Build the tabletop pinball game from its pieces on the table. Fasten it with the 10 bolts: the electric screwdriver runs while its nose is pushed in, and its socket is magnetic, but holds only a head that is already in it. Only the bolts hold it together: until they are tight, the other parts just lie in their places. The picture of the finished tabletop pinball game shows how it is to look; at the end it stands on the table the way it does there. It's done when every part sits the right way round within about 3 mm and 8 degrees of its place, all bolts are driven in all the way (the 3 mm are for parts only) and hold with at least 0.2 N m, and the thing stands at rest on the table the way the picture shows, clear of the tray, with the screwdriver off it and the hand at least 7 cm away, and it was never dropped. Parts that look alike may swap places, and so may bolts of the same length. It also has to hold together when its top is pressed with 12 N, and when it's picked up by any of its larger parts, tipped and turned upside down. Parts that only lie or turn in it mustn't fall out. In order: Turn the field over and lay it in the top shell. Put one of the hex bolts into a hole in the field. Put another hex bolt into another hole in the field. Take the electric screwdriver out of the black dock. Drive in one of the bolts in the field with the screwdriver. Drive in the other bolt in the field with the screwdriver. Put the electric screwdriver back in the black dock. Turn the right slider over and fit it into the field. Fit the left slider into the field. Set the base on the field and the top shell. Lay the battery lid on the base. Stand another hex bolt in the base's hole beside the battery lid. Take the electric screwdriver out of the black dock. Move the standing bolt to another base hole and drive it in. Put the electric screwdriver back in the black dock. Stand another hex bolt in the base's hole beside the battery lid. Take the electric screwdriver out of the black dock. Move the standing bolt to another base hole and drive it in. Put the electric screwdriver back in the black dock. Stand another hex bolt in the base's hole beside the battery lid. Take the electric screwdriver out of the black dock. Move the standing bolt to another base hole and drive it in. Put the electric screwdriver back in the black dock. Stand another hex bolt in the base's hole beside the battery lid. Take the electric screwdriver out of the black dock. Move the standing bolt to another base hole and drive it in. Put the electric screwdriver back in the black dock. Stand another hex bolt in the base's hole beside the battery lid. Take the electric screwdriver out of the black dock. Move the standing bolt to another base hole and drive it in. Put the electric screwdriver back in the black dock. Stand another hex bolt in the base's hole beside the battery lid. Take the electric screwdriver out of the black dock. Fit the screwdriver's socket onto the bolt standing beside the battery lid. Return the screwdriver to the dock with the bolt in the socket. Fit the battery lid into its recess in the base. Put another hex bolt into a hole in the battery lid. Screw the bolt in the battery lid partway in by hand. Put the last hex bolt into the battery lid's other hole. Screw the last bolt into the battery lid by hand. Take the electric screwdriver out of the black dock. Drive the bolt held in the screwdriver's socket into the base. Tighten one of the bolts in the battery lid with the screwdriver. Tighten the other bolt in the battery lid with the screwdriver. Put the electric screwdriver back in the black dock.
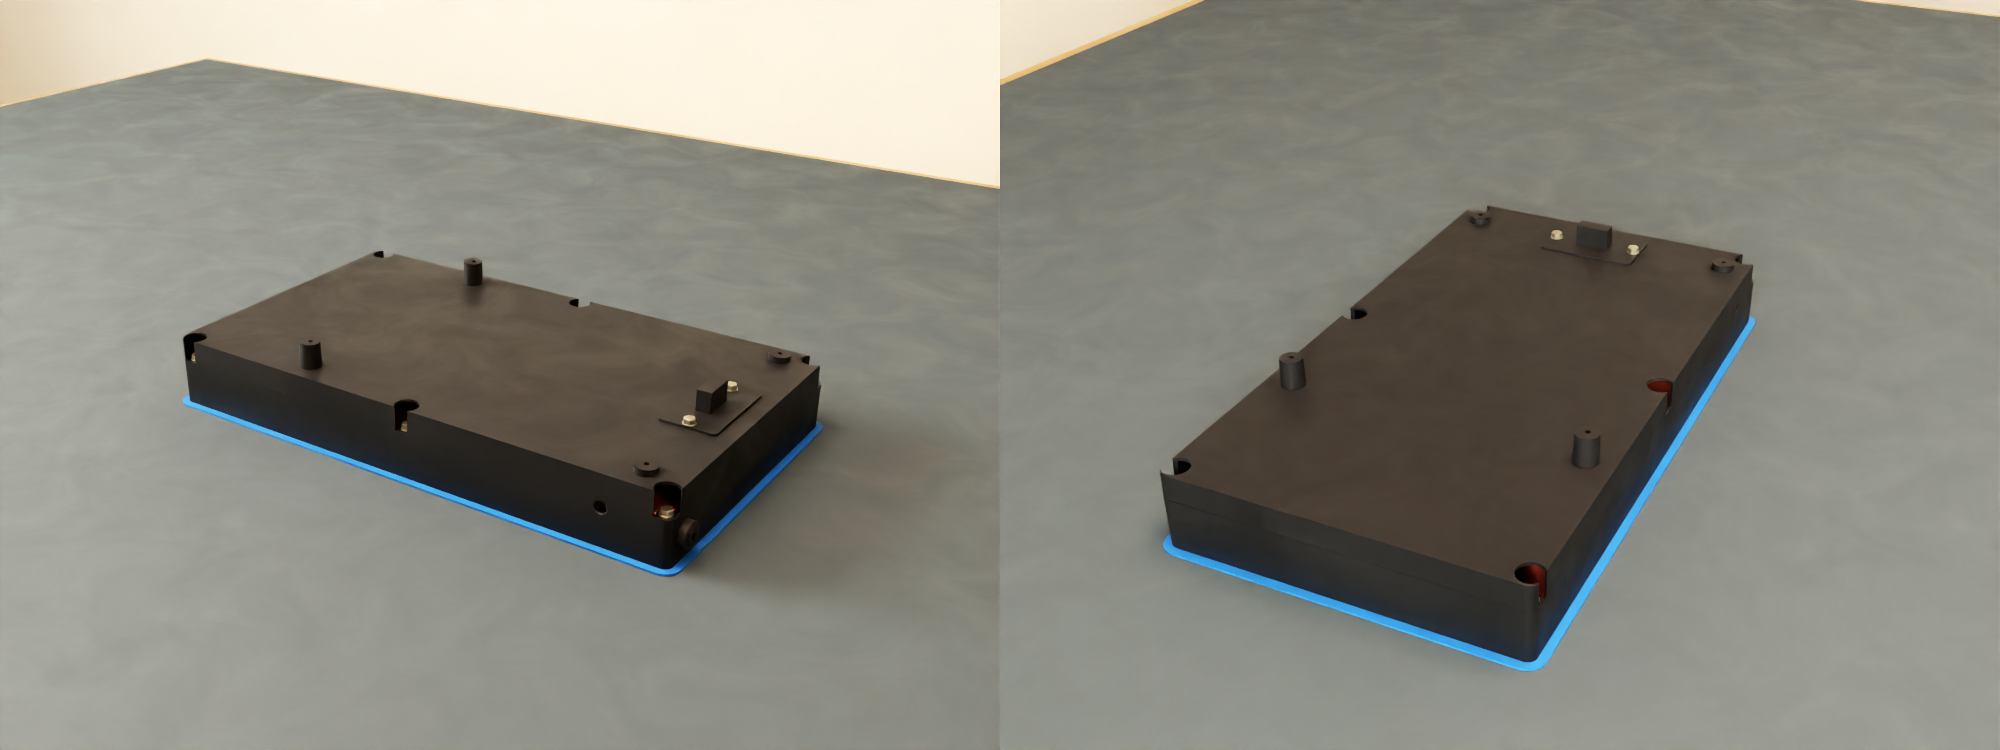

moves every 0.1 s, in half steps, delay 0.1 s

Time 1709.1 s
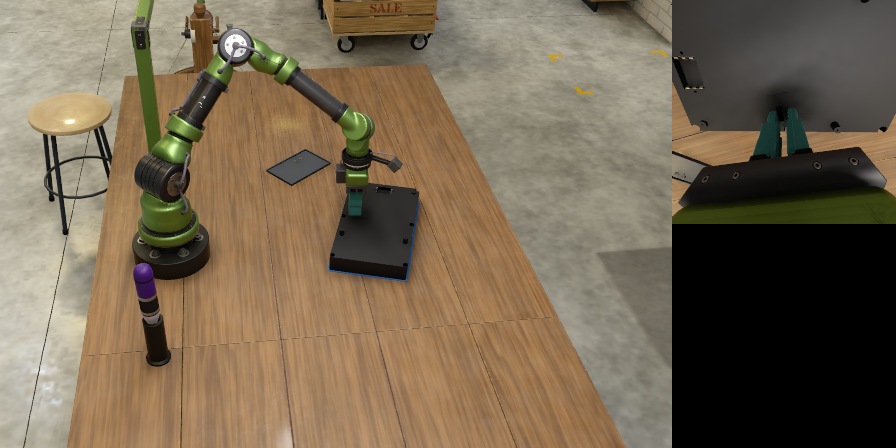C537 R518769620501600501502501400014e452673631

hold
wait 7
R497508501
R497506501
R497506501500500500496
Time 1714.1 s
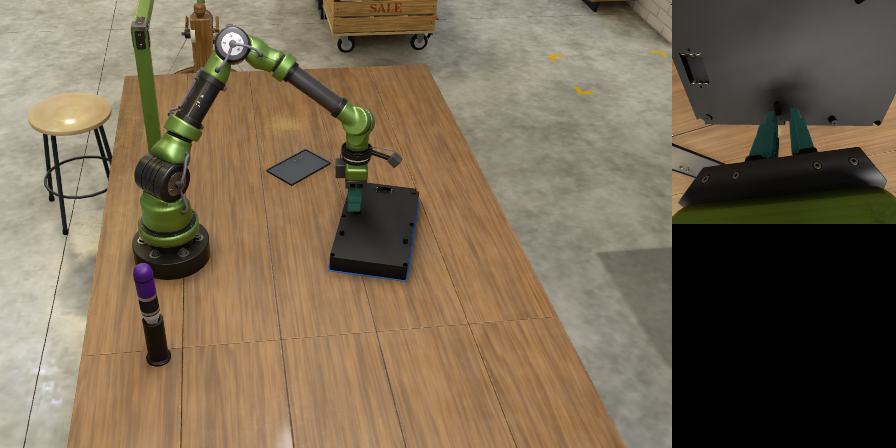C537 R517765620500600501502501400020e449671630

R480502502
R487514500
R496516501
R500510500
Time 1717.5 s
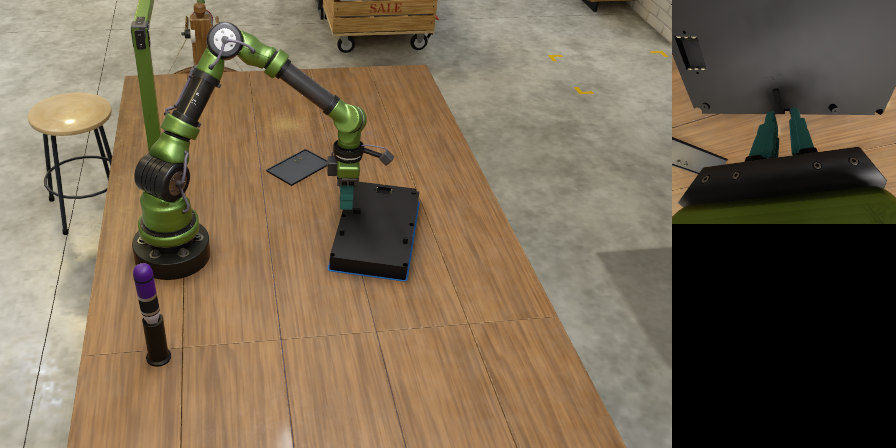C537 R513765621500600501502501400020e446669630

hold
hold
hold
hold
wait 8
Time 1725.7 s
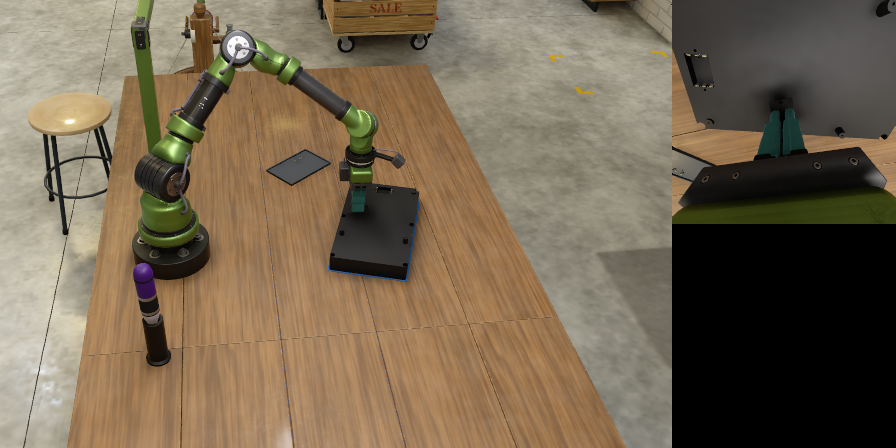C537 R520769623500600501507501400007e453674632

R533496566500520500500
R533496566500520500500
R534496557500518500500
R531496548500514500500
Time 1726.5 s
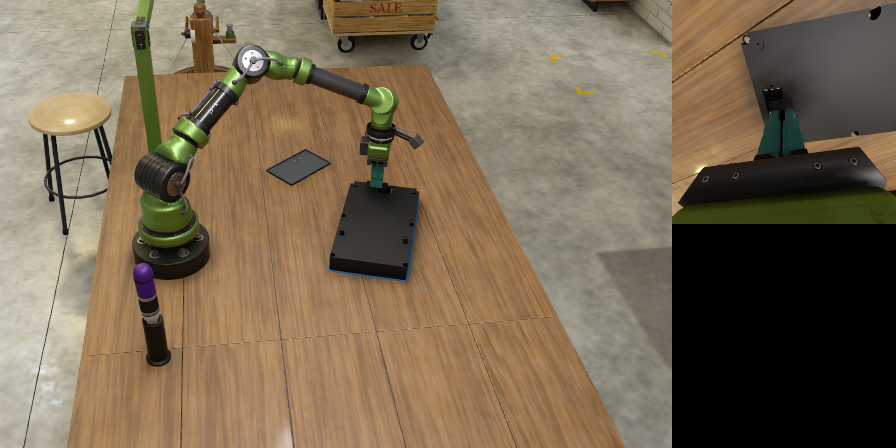C537 R532767645499600500484500401007e458687641

R503502505
R502502501501500498500
hold
hold
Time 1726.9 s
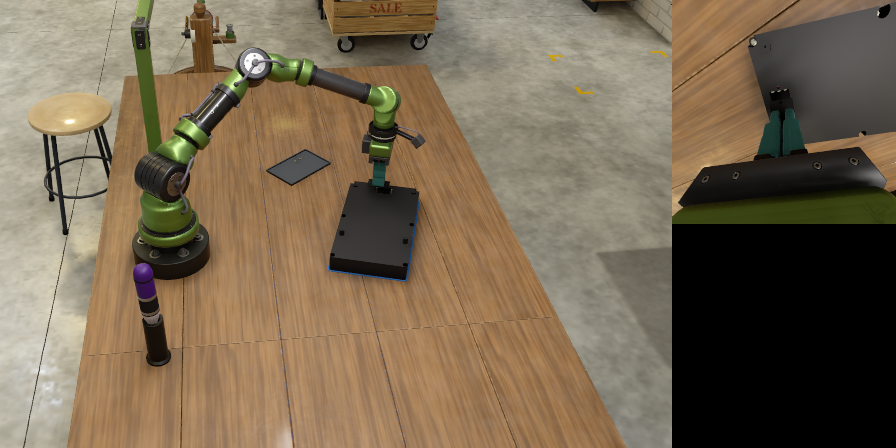C537 R533768647499600500483500402007e459689642

hold
hold
hold
hold
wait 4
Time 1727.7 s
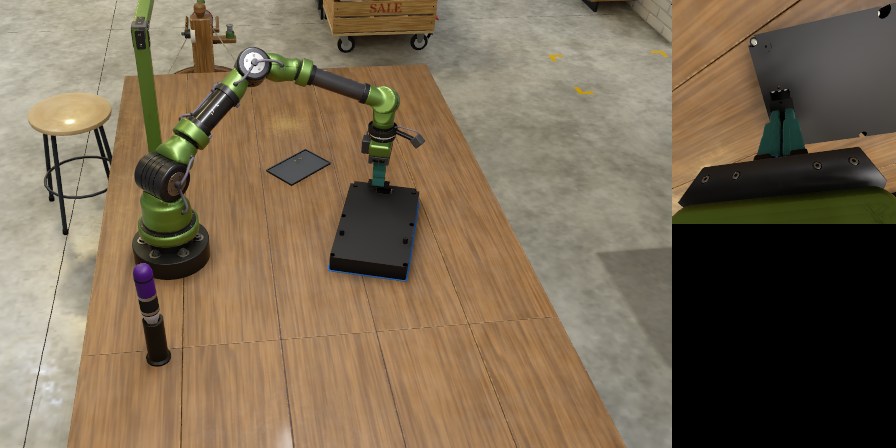C537 R533768647500600501483501402007e459689642

hold
hold
hold
hold
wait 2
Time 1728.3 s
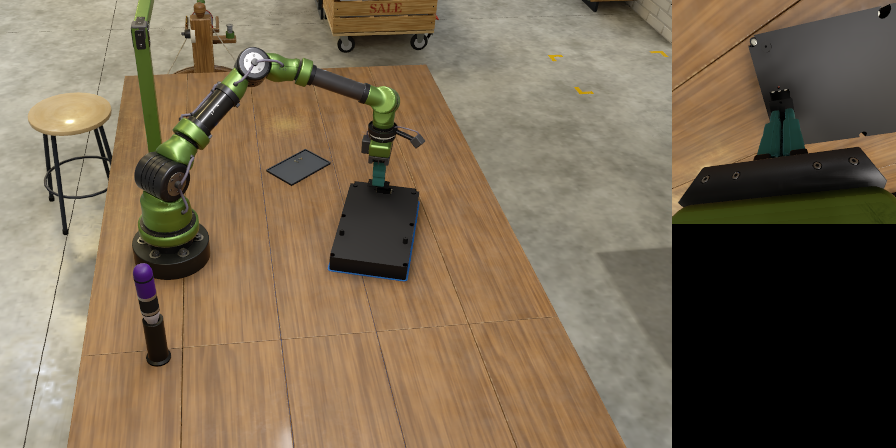C537 R533768647500600501483500402007e459689642

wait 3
R509504499
R520510496
R520516496
R511516497
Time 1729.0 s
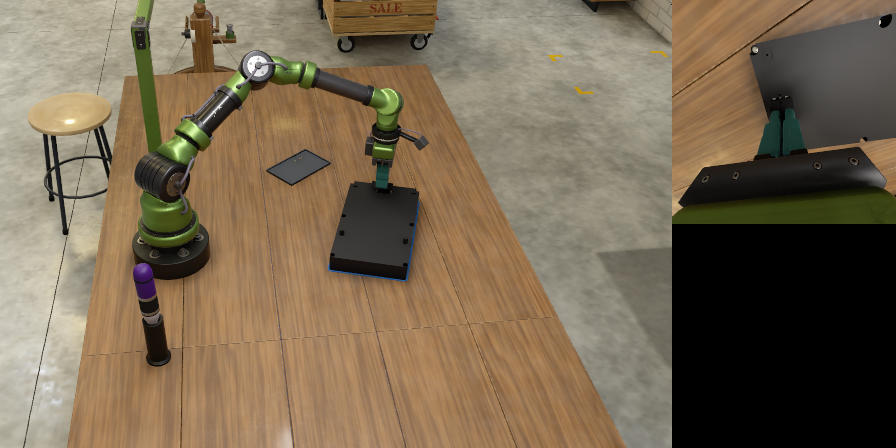C537 R536769646500600500483500402007e461690641

R504514499
R499508502500500500500
hold
hold
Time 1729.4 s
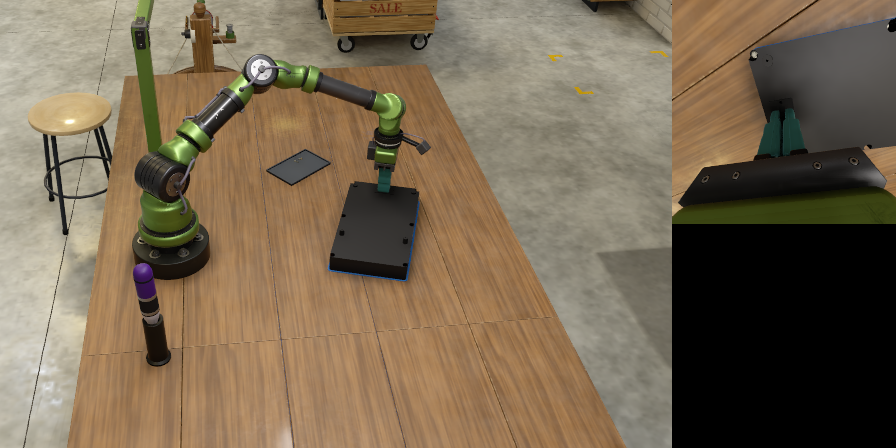C537 R537772646500600500483500402007e462693641

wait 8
R500502500
hold
hold
hold
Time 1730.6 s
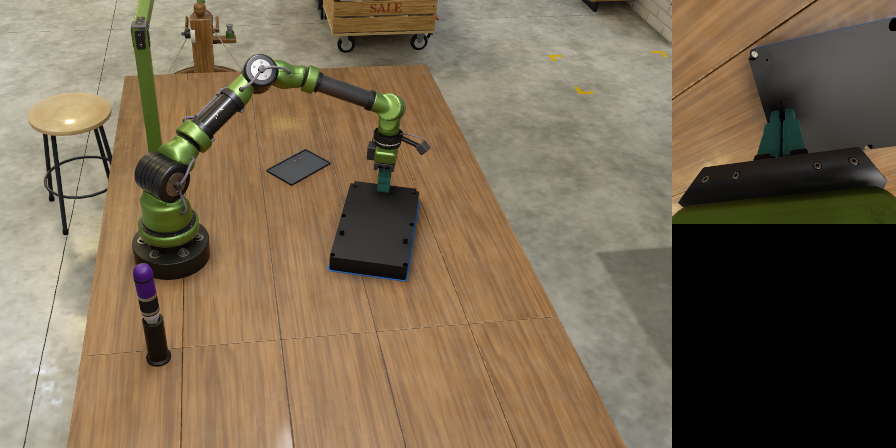C537 R536772647500600500483500402007e462693641

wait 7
R500502500
hold
R499502502
hold
hold
hold
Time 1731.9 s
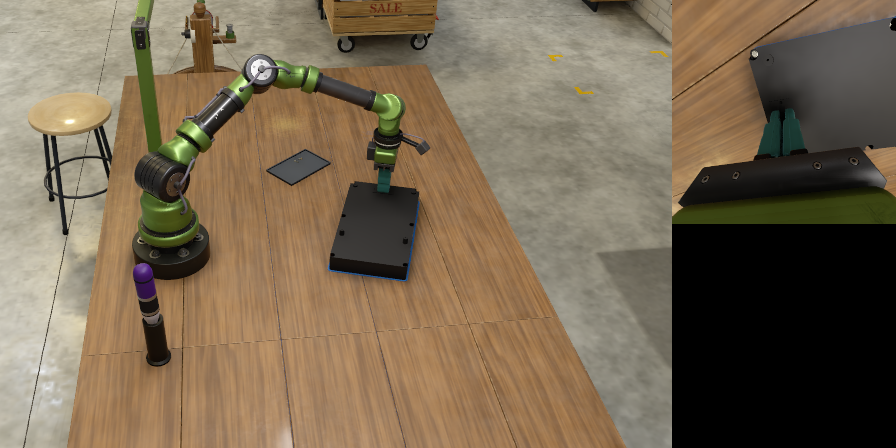C537 R536772647500600500483500402007e462693641

R498502499
hold
hold
R500502500
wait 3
R501500498
R503500497
hold
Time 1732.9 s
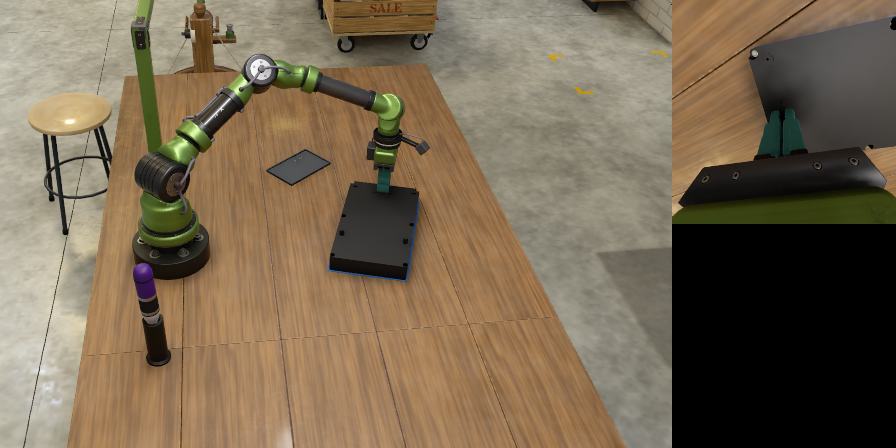C537 R536772647500600501483500402007e462693641

R501502498
R500502500
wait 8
R500500500
R500498500500500500510
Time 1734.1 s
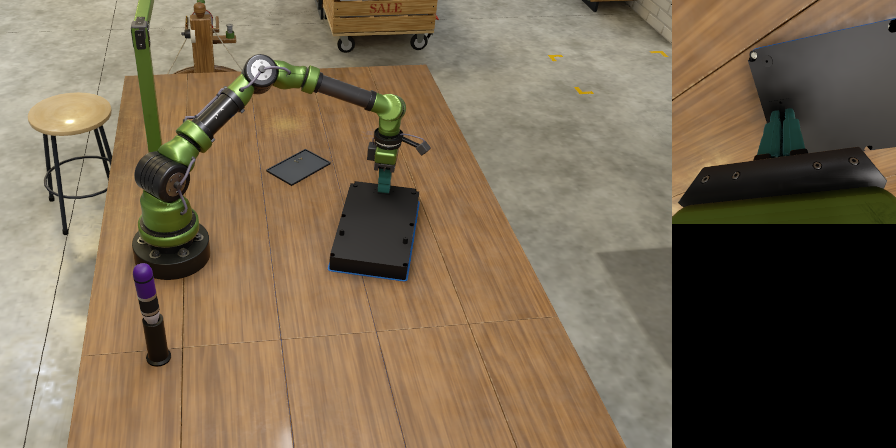C537 R537772646500600500483500402007e462693641

hold
hold
hold
hold
hold
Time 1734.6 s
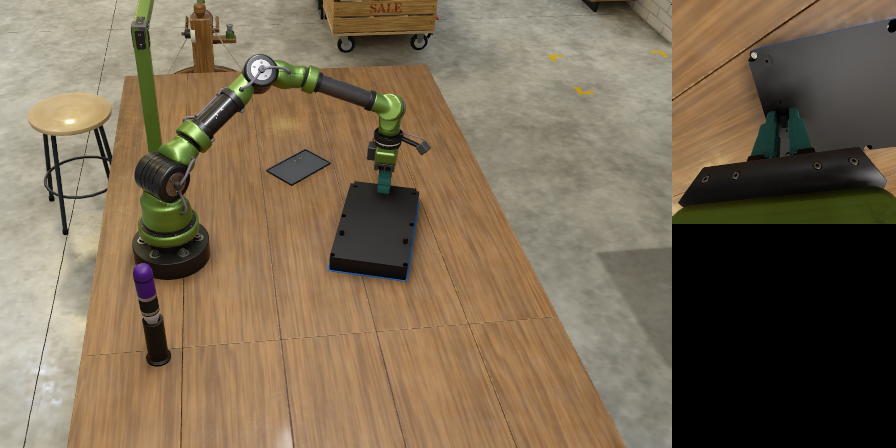C537 R537772646500600500483500402017e462693641

hold
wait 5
R500498500
R498486499
R496472501
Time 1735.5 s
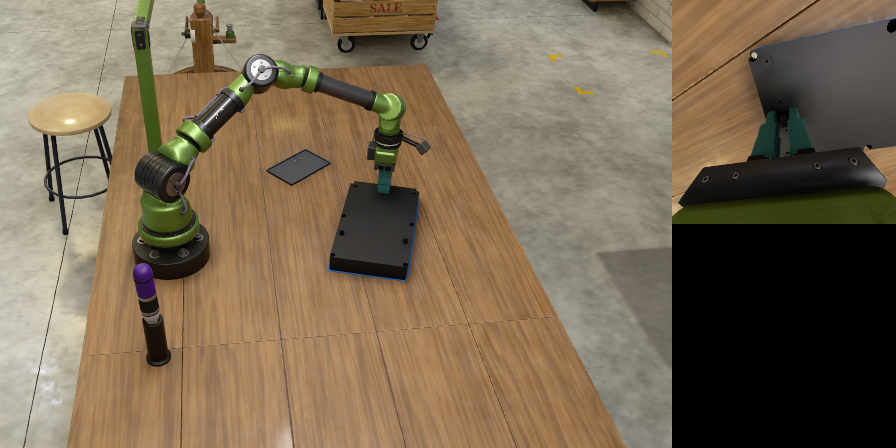C537 R537771646500600500483500402017e462693641

R484468503
R473470506
R471476505e472482510
R478484503
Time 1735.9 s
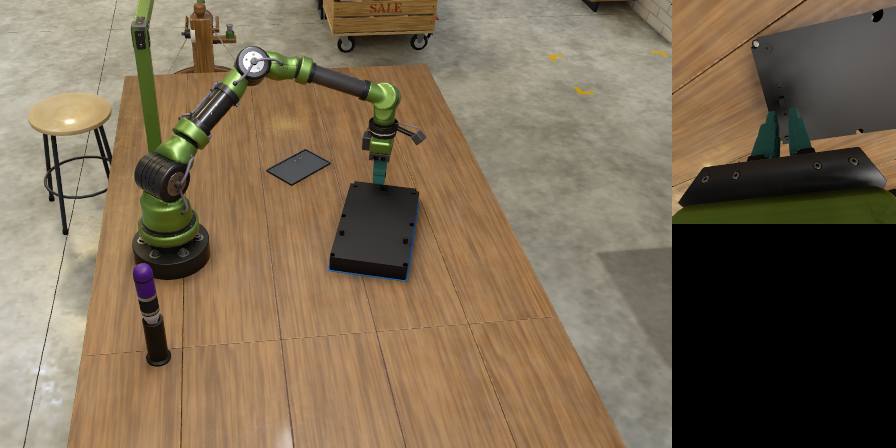C537 R533764647500600501483501402017e459688641

R487492502
hold
hold
hold
hold
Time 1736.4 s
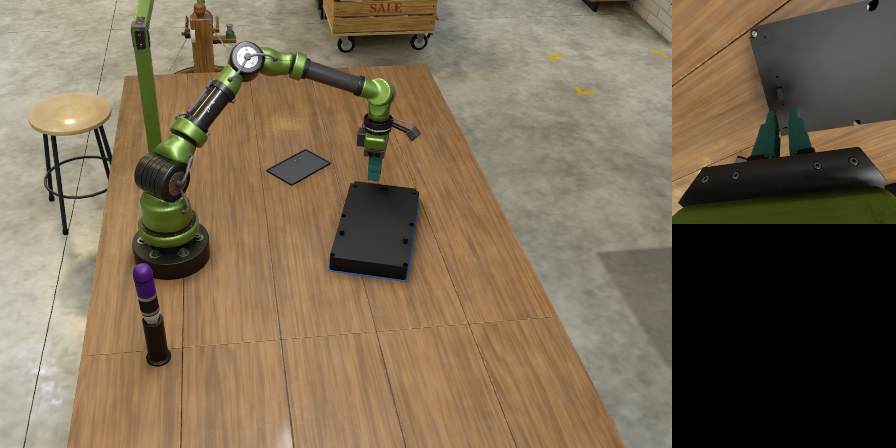C537 R530763647500600500483500402017e455686642

hold
hold
hold
hold
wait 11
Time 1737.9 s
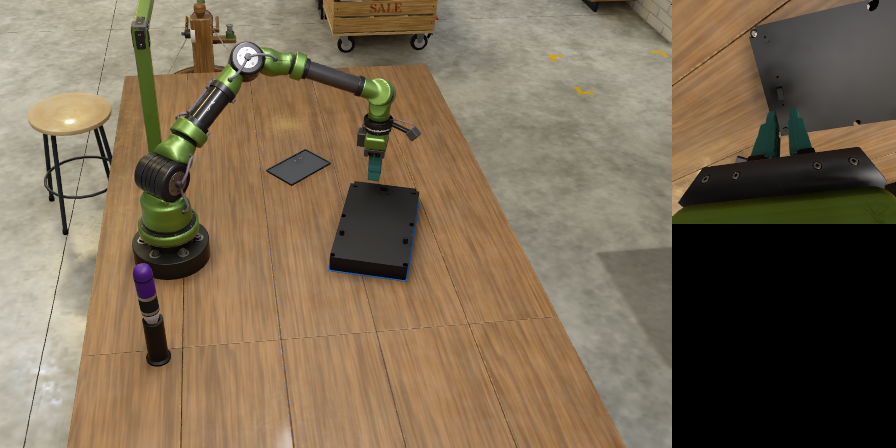C537 R530763647500600500483500402017e455686642

hold
hold
hold
hold
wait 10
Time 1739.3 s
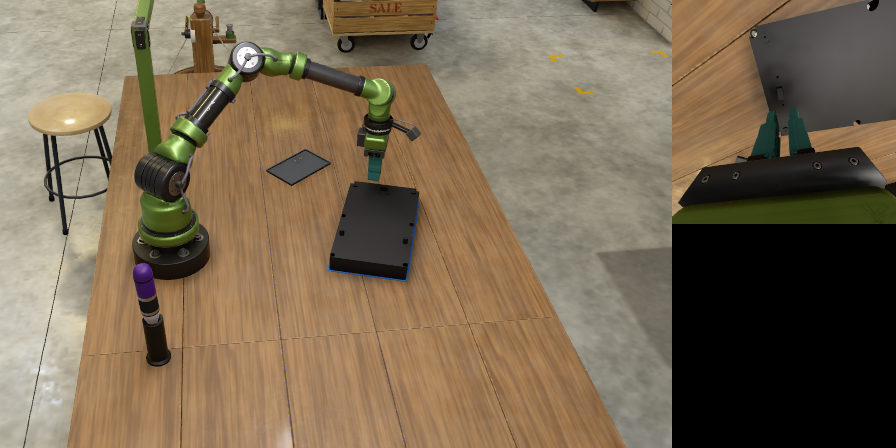C537 R530763647500600500483500402017e455686642

hold
hold
hold
hold
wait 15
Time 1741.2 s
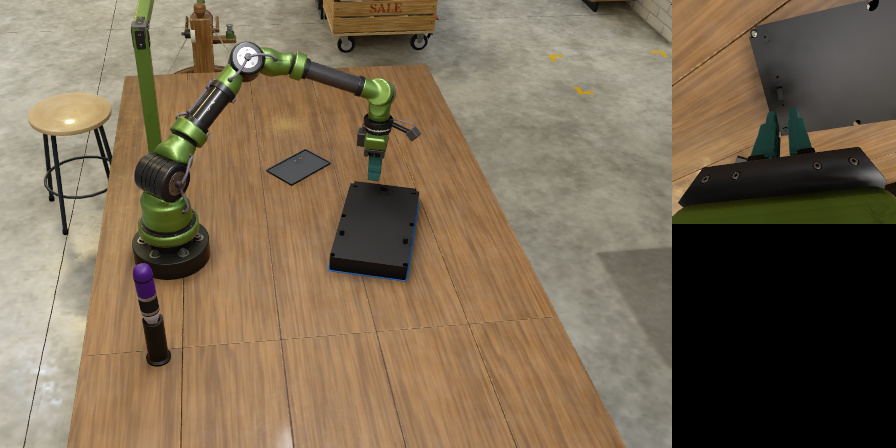C537 R530763647500600500483500402017e455686642

hold
hold
hold
hold
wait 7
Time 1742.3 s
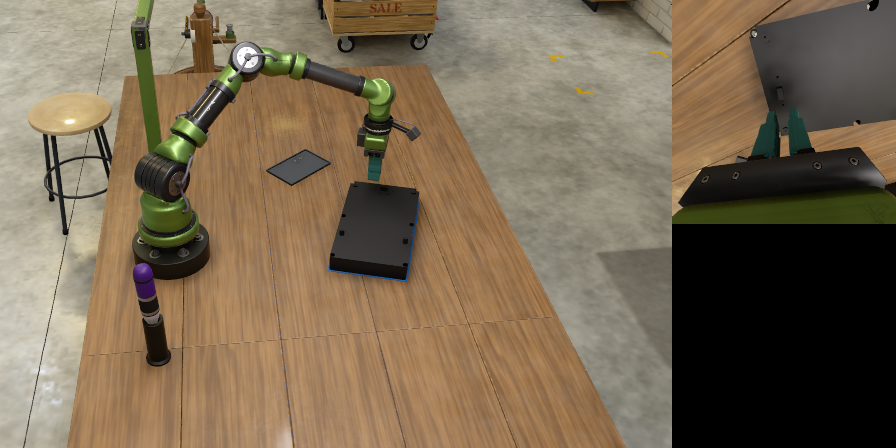C537 R530763647500600500483500402017e455686642

hold
hold
hold
hold
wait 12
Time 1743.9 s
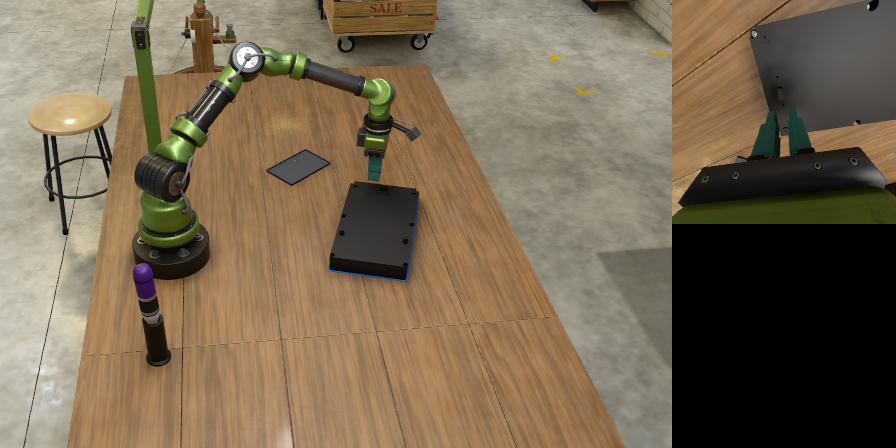C537 R530763647500600500483500402017e455686642

hold
hold
hold
hold
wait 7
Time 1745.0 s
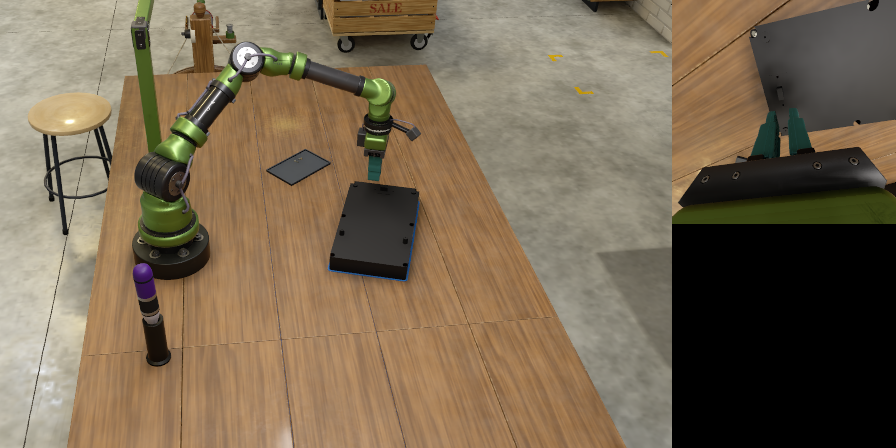C537 R530763647500600500483500402017e455686642

hold
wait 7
R500500500500500500494
R499500502500494500500
R497500503500484500500
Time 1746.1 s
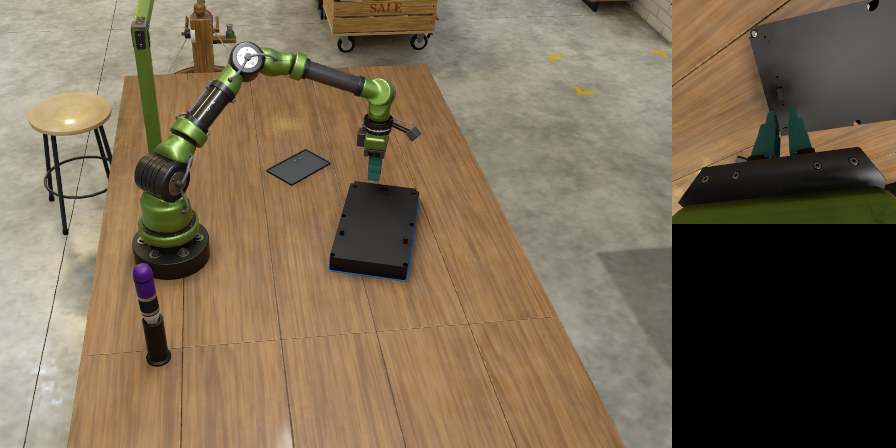C537 R530763647500600500483500401017e455686642

R494500506500474500504
R489500509500464500500
R485502514500454500500
R484502516500448500500
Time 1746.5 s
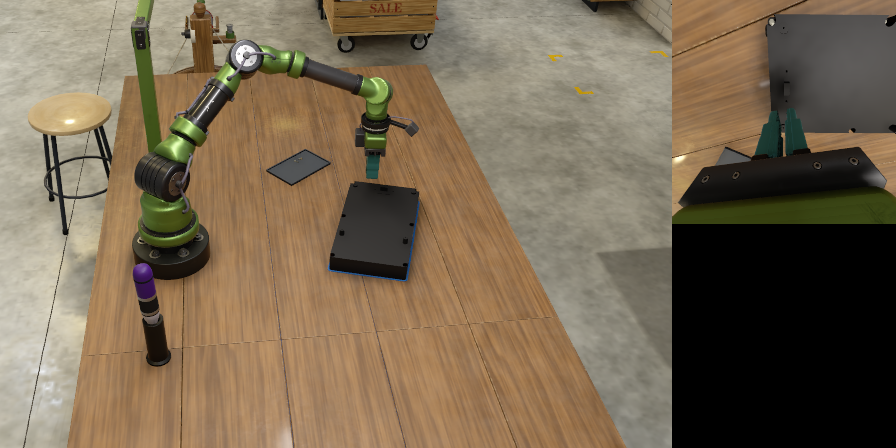C537 R528763649500600500506500400011e455684642

R484500516500444500500
R484500516500444500500
R484500516500442500500
R484500516500442500500
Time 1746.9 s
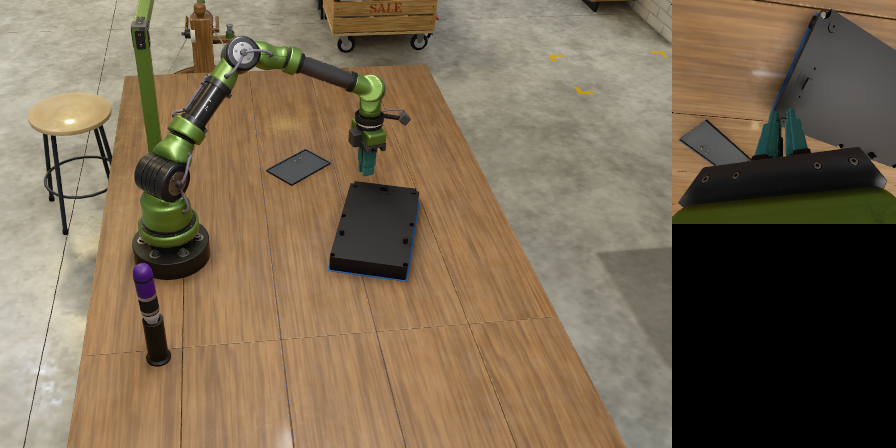C537 R525763653500600500547500412011e453681640

R485500514500444500500
R483500513500444500500
R485500514500442500500
R485500514500442500500
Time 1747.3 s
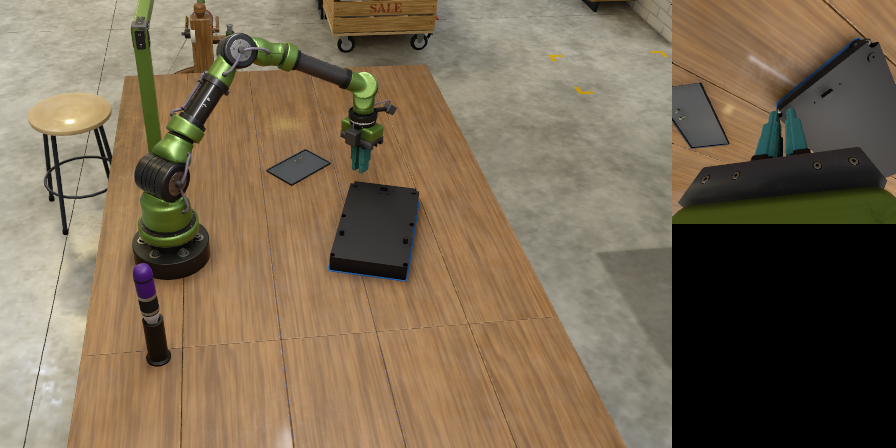C537 R521763656500600500580500440011e451678638

R483500513500444500500
R482500515500444500500
R484500516500442500500
R485500514499442502500
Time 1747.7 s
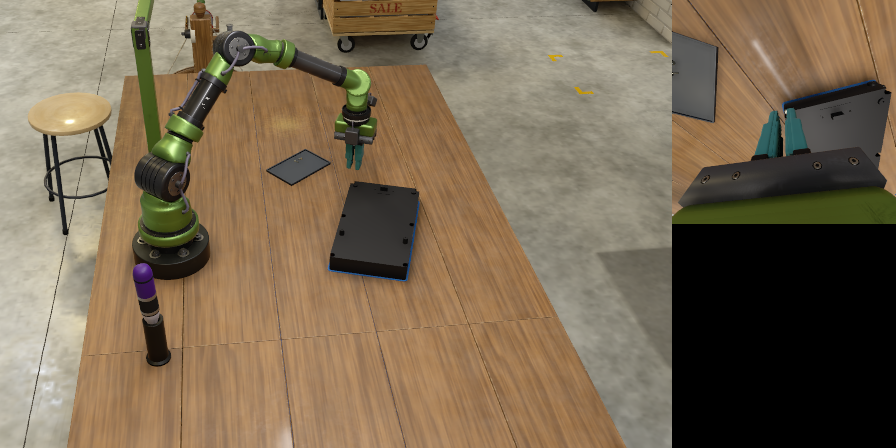C537 R518763659500600500598500480011e450675636

R485500514499442502500
R484498516500444500500
R484498516500444500500
R484500516500442500500
